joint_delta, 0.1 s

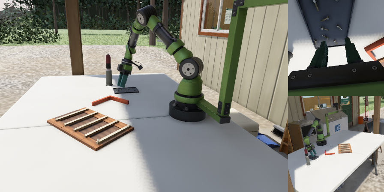R joints 42 44 -33 94 30 72 -129, 258 -384 44, 30 16 -94, -21 97 10, 42. Camera 393 787 382, -22 -92 -33, -97 22 2

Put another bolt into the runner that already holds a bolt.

R630520599512608564270470
